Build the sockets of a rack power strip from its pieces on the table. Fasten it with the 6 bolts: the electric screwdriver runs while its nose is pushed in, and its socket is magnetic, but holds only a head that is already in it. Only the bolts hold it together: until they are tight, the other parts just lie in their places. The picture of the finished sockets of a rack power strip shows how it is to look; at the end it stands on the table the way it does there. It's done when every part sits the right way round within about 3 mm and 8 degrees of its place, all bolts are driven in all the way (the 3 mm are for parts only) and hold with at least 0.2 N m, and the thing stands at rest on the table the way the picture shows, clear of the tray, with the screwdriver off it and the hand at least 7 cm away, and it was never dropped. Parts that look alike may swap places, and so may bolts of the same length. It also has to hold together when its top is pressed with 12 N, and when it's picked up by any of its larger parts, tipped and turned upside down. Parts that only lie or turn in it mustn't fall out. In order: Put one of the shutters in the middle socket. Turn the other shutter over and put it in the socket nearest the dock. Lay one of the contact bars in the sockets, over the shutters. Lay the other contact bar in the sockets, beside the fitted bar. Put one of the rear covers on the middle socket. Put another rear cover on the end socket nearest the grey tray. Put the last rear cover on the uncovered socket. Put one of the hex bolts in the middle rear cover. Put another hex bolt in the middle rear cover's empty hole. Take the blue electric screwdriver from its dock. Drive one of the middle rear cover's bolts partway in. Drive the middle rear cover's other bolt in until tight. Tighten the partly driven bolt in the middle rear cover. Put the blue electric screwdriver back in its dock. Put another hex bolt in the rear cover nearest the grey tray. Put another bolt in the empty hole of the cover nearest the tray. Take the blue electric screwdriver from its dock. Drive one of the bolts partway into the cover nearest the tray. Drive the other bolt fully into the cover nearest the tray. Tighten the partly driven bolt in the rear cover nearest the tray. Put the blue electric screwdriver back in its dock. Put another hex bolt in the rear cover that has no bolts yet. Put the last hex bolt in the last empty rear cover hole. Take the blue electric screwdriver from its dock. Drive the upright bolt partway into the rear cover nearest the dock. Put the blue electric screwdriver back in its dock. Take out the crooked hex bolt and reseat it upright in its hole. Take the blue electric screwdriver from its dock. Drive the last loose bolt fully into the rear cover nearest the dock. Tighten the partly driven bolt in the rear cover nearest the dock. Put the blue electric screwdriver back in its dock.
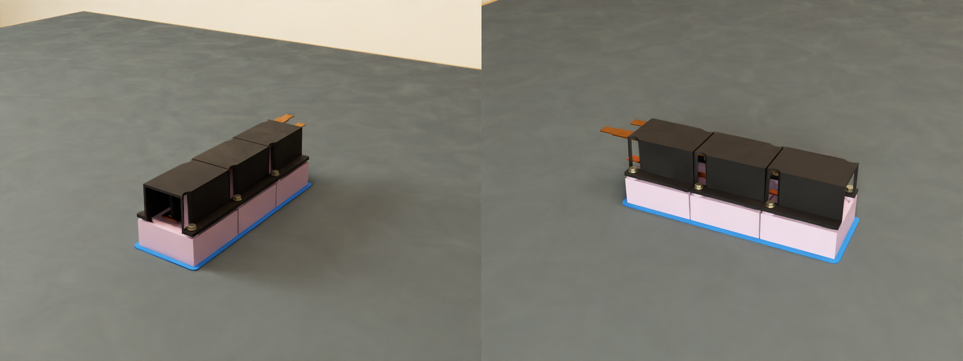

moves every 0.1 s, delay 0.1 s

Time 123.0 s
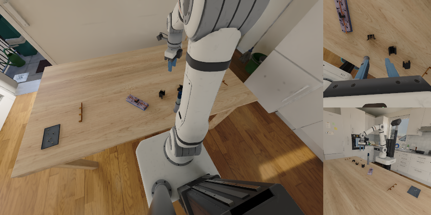C560 R514615388504600499552498585043e521516304

R500530500e500532499
R500532500e500535498
R500532500e500538497
R500529500e500538495
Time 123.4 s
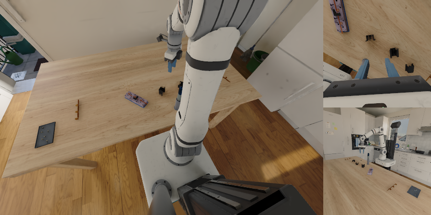C560 R514617388504600499552498585043e521516305

R500523500e500537494
R500517500e500532493
R500509500e500524493
hold
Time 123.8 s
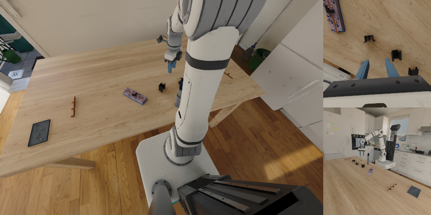C560 R514618388504600499552498585043e521516305

hold
hold
hold
hold
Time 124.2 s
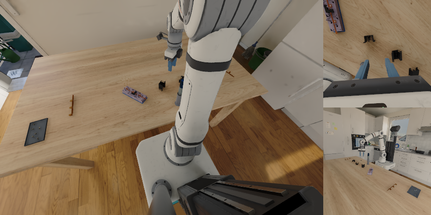C560 R514615388504600499552498585043e521516304

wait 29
R500500500500500500503
R502501499500502500500
R504502499499505499500
R509504498498511497500
